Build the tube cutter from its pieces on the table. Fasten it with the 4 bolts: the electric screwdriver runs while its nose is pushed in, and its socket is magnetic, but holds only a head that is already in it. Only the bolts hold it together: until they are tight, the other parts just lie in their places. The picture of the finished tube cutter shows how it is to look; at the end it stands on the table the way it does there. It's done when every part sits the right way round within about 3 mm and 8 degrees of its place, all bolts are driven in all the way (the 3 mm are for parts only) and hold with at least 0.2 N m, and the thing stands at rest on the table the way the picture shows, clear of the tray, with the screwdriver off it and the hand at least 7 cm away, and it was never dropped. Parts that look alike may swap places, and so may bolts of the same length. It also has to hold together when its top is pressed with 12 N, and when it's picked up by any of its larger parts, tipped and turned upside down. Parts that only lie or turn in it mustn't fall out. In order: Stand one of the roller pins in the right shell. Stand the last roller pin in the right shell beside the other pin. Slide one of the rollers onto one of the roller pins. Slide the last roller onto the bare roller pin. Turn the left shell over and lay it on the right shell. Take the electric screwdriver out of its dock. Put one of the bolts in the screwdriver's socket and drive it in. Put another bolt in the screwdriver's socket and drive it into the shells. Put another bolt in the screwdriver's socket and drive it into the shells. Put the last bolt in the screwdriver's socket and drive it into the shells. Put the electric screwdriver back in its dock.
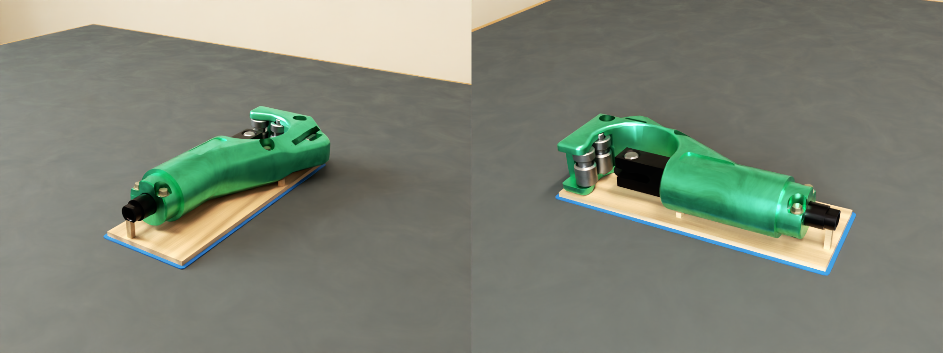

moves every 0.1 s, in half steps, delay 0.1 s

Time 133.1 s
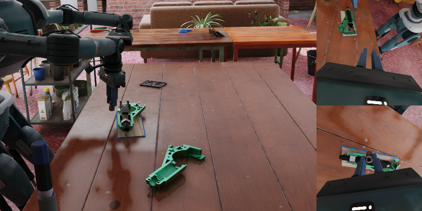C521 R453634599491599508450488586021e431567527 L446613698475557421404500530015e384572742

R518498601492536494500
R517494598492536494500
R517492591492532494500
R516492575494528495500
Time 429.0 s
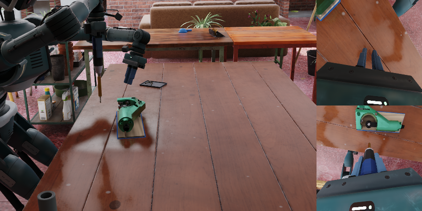C521 R439596624500600495533495406031e425554553 L461643691467591476440500580016e418595749

R509498487499538497500 L514498525504538493500
R508498488499538497500 L514496525504536493500
R508498488499538497500 L513500522504536493500
R509496487499538497500 L513498522502538492500
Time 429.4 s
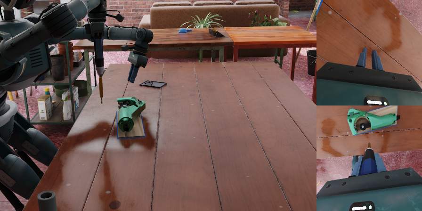C521 R441596622500600495506495400031e423551551 L465642697467593487463500593016e421593747

R509496487498538499500 L515498523502538492500
R508498488498538499500 L515498523501538494500
R508498488498538499500 L517498524501538494500
R507498486499538497500 L517498524501538494500
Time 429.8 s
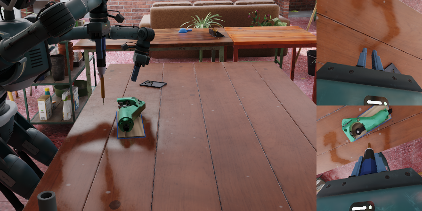C521 R444596619499600494478494403031e422550550 L468642701469595497490500600016e422592746

R507496486499538497500 L516498526501536494500
R507498486498538499500 L514498525499536493500
R508498488498538499500 L514498525499538493500
R508498488498538499500e487490498 L517498524499538493500
